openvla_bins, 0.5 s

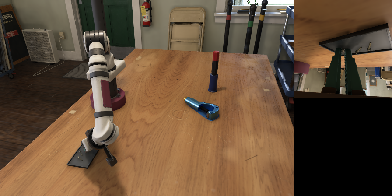R -213 180 850, -41 36 84, -78 34 -52, 6. Camera 581, -5 -87 -49

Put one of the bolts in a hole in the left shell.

131 121 125 128 128 124 1
